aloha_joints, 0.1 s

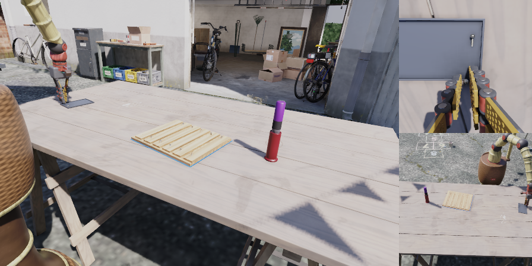R joints -28 39 36 68 12 31 -62, 613 340 34, 3 13 -99, -99 17 0, 12. Torso joints 265. Base. Camera -214 -897 437, 82 40 -41, 45 -89 4
[-0.485, 0.688, 0.636, 1.192, 0.203, 0.546, -1.087, 0.09, 0.265, 0.000, 0.000, 0.000]

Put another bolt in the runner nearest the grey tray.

[-0.486, 0.695, 0.636, 1.187, 0.204, 0.544, -1.086, 0.09, 0.265, 0.000, 0.000, 0.000]
